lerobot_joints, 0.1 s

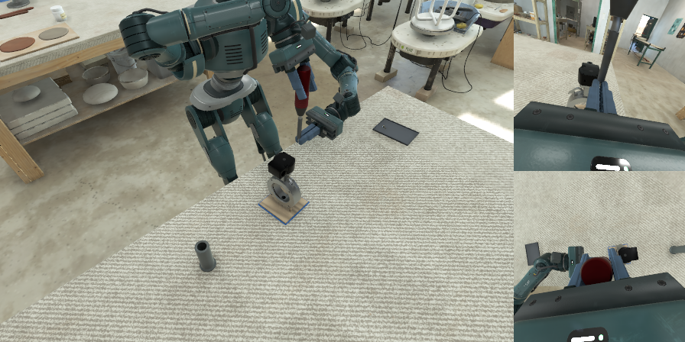R joints 129 33 -102 101 -82 78 -122, 501 -98 393, 48 8 -87, 17 -98 0, 35. L joints 51 23 -58 87 -58 43 -67, 486 -92 220, 0 -99 -11, -100 0 0, 3. Torso joints 361. Base. Camera 976 -605 836, -56 40 -73, 62 78 -5
{"right_j1.pos": 128.7, "right_j2.pos": 32.9, "right_j3.pos": -101.5, "right_j4.pos": 101.2, "right_j5.pos": -81.5, "right_j6.pos": 77.7, "right_j7.pos": -122.1, "right_grip.pos": 32, "left_j1.pos": 51.2, "left_j2.pos": 22.8, "left_j3.pos": -57.8, "left_j4.pos": 87.0, "left_j5.pos": -58.1, "left_j6.pos": 42.6, "left_j7.pos": -67.1, "left_grip.pos": 3, "t1.pos": 360.8, "forward.pos": 0.0, "left.pos": 0.0, "turn_left.pos": 0.0}

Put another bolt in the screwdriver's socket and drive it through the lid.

{"right_j1.pos": 128.8, "right_j2.pos": 32.8, "right_j3.pos": -101.5, "right_j4.pos": 101.3, "right_j5.pos": -81.5, "right_j6.pos": 77.7, "right_j7.pos": -122.0, "right_grip.pos": 0, "left_j1.pos": 50.8, "left_j2.pos": 22.7, "left_j3.pos": -57.4, "left_j4.pos": 87.0, "left_j5.pos": -57.9, "left_j6.pos": 42.6, "left_j7.pos": -67.7, "left_grip.pos": 14, "t1.pos": 360.9, "forward.pos": 0.1, "left.pos": 0.0, "turn_left.pos": 0.0}
